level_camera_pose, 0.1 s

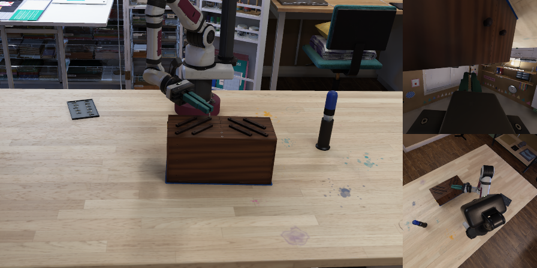R 45 621 1300, 70 14 -70, 71 -3 70, 6. Camera 808, 2 48 88, 100 -4 0
R511655575570514430571497570006

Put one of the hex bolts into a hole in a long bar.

R511656575570514430571497570000
